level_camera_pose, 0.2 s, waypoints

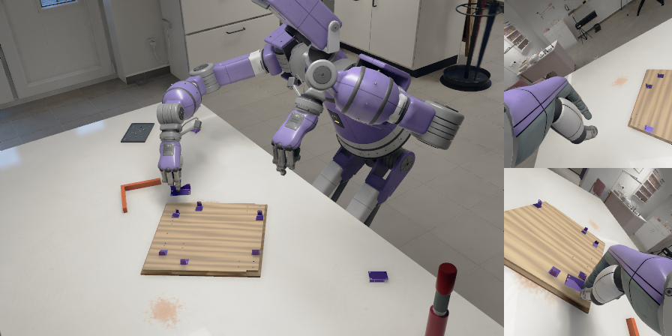R -280 907 1311, 1 100 -5, -8 -4 -100, 0, tips 15 41 124, 17 52 126, 6 44 66, -10 41 59. L 46 664 1016, 0 100 0, 68 0 73, 5, tips 15 -32 124, 15 -62 125, 7 -44 74, -10 -41 66. Base. Camera 983, -3 55 84, 100 6 0
R430727578501600495492496400000t500500500i500500500m500500500r500500500 L511666504500600500568500573005t500500500i500500500m500500500r500500500 B500500500

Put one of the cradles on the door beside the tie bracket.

R431729566501600494484495401000t501506498i500494498 Lt500501500
